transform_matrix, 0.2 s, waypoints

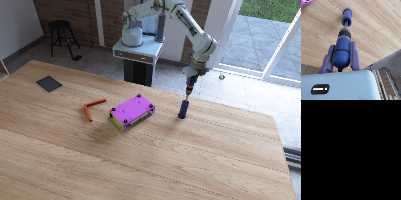R 523 487 258, 0 0 -100, -70 71 0, 34. Base. Camera 1325 432 825, -71 -14 -69, -26 96 7
matrix: -0.711 -0.703 -0.002 0.523 -0.703 0.711 0.001 0.487 0.001 0.002 -1.000 0.258; gripper: 0.034
base: 0.000 0.000 0.000

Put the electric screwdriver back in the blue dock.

matrix: -0.711 -0.703 -0.001 0.524 -0.703 0.711 -0.002 0.485 0.002 0.000 -1.000 0.228; gripper: 0.000
